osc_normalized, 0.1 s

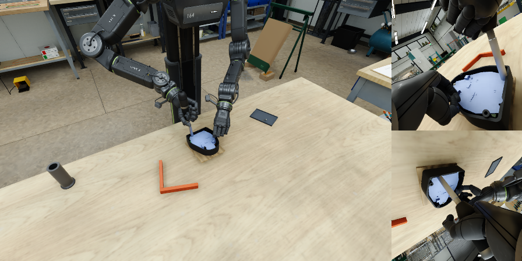R 480 -261 149, 95 -29 -15, 19 87 -45, 0, tips 38 48 87, 17 32 61, 5 32 60, -9 37 51, -19 33 46. L 502 -168 45, 18 -33 -93, -75 56 -35, 0, tips 11 -42 87, 17 -40 91, 5 -36 61, -8 -34 54, -18 -33 49. Base. Camera 947 -495 617, -63 34 -70, 49 87 -1

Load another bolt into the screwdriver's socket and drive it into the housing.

[0.000, 0.000, 0.000, 0.000, 0.000, 0.000, 1.00, 0.000, -0.018, 0.012, 0.000, 0.000, 0.000, 0.000, 0.000, 0.000, 0.000, 0.000, 0.000, 0.000, 0.000, 0.000, 0.000, 0.000, 0.000, 0.000, 0.000, 0.000, 1.00, 0.000, 0.000, 0.000, 0.000, 0.000, 0.000, 0.000, 0.000, 0.000, 0.000, 0.000, 0.000, 0.000, 0.000, 0.000, 0.000, 0.000, 0.000]
